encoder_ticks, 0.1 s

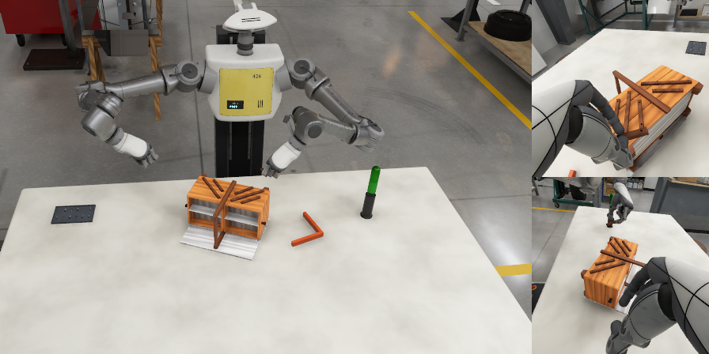R joints 52 80 -27 95 128 -97 -23, 524 -400 293, -41 7 -91, 38 92 -10, 12, tips 16 31 122, 18 71 124, 7 47 80, -11 43 71. L joints 57 44 -38 122 82 -79 43, 543 35 227, -36 -21 -91, -70 71 11, 0, tips 18 -41 122, 19 -61 123, 7 -48 68, -11 -47 60. Torso joints 653. Base. Camera 2007 -248 1333, -78 15 -60, 15 99 5
2635,2959,1745,3127,3503,939,1789,12,16,31,122,18,71,124,7,47,80,-11,43,71,2693,2554,1620,3437,2978,1147,2532,0,18,-41,122,19,-61,123,7,-48,68,-11,-47,60,653,0,0,2048

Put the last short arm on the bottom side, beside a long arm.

2634,2960,1746,3127,3504,940,1789,11,17,31,122,18,71,124,7,47,80,-11,44,71,2725,2483,1578,3401,2960,1153,2519,0,18,-46,121,20,-55,120,7,-48,68,-11,-47,60,653,0,0,2048
